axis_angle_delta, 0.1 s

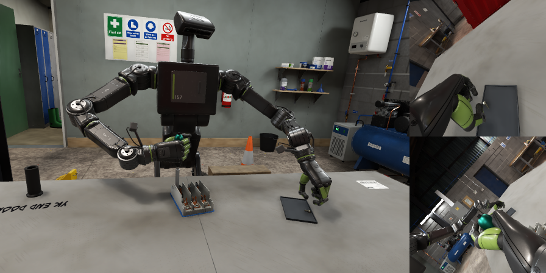R 380 -34 199, -67 73 9, 74 66 14, 0, tips 35 64 103, 20 38 68, 6 36 67, -9 33 63, -22 31 61. L 600 350 43, 0 0 -100, -97 -26 0, 10, tips 18 -29 106, 18 -65 108, 7 -44 74, -10 -40 66, -21 -39 60. Base. Camera 1237 -176 441, -94 22 -25, 21 98 6

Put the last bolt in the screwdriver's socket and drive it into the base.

right position: 0.0 0.0 0.0; rotation: -0.70 -0.72 0.00 0.3; thumb: -0.1 0.1 0.0; index: 0.1 0.9 -1.0; middle: 0.0 0.9 -1.0; ring: -0.1 1.1 -1.0; little: 0.0 0.9 -1.2
left position: -0.1 -0.1 0.0; rotation: 0.00 0.00 1.00 15.0; gripper: 1.0; thumb: 0.0 0.0 0.0; index: 0.0 0.0 0.0; middle: 0.0 0.0 0.0; ring: 0.0 0.0 0.0; little: 0.0 0.0 0.0
base: 0.0 0.0 0.0
